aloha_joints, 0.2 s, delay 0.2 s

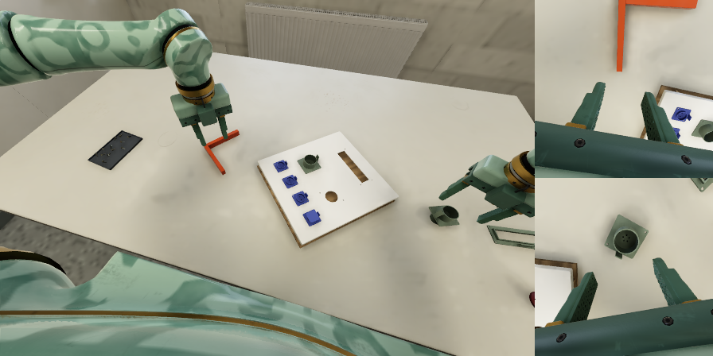R joints 98 71 -96 112 -125 98 -139, 454 -366 110, 0 -1 -100, -50 -87 0, 70. L joints 108 53 -100 113 -120 101 69, 470 239 152, 1 0 -100, 64 -77 0, 46. Torso joints 254. Base. Head 15 58. Camera 169 18 514, 51 14 -85, 26 -97 0
[1.882, 0.924, -1.750, 1.979, -2.089, 1.758, 1.198, 0.42, 1.713, 1.244, -1.679, 1.948, -2.176, 1.716, -2.434, 0.64, 0.254, 0.000, 0.000, 0.000, 0.260, 1.013]

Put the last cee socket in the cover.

[1.882, 0.924, -1.750, 1.979, -2.089, 1.757, 1.198, 0.42, 1.690, 1.233, -1.689, 1.882, -2.166, 1.674, -2.517, 0.49, 0.254, 0.000, 0.000, 0.000, 0.260, 1.013]
